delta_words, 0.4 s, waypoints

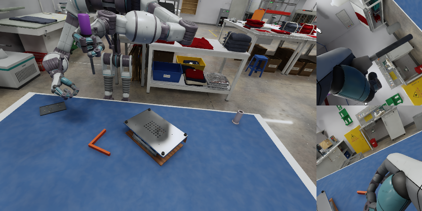R -400 495 696, 86 47 -19, -22 2 -98, 0, tips 24 49 133, 28 64 135, 9 55 83. L -202 179 538, 53 7 -85, 85 -4 53, 0, tips 48 -73 130, 30 -47 86, 8 -46 85. Base. Camera 1461, 6 60 80, 100 -10 0

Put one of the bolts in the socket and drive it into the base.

R right 43 up 9 near 30 tipnear 1 ccw 16 tipright 14t501503499i500498499m500500500 L left 40 down 6 away 28 ccw 2t498495498i502491484m500490486 B500500500
